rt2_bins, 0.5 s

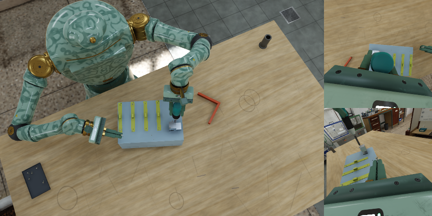R 547 -51 231, 55 78 -29, 82 -58 -1, 2. L 590 199 350, 42 -23 -88, -50 -87 -1, 33. Base. Camera 863 8 1384, -29 13 -95, 43 90 0

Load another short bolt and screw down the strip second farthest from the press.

0 129 129 128 128 128 128 255 128 128 128 128 128 128 254 128 128 128
